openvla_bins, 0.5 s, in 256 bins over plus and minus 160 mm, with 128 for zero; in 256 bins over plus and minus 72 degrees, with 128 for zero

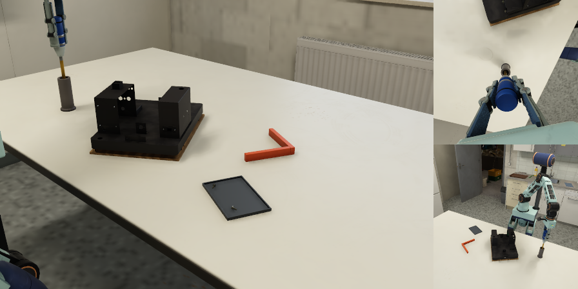R -470 -316 1371, 0 91 42, -18 42 -89, 36. Base. Camera 514, 0 -91 -42

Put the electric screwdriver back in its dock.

129 168 147 128 128 128 2 128 128 128
